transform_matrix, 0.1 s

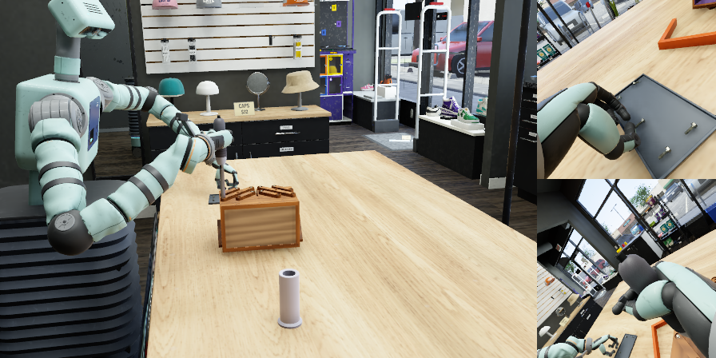R 439 -179 303, -8 100 1, 100 8 -2, 0, tips 11 47 97, 17 25 96, 5 35 64. L 492 231 19, -9 -32 -94, -97 26 0, 0, tips 14 -30 90, 15 -49 92, 6 -36 62. Base. Camera 354 -1507 543, 16 95 -27, 99 -17 -3
right matrix: 0.022 0.997 -0.077 0.439 -0.008 0.077 0.997 -0.179 1.000 -0.021 0.009 0.303; gripper: 0.000; thumb: 0.011 0.047 0.097; index: 0.017 0.025 0.096; middle: 0.005 0.035 0.064
left matrix: -0.245 -0.966 -0.087 0.492 -0.909 0.260 -0.325 0.231 0.336 0.000 -0.942 0.019; gripper: 0.000; thumb: 0.014 -0.030 0.090; index: 0.015 -0.049 0.092; middle: 0.006 -0.036 0.062
base: 0.000 0.000 0.000

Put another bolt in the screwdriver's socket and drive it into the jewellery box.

right matrix: 0.025 0.997 -0.076 0.439 -0.017 0.077 0.997 -0.179 1.000 -0.024 0.019 0.301; thumb: 0.018 0.058 0.091; index: 0.019 0.017 0.090; middle: 0.005 0.035 0.061
left matrix: -0.245 -0.966 -0.087 0.492 -0.910 0.260 -0.324 0.231 0.336 0.000 -0.942 0.019; index: 0.015 -0.048 0.092
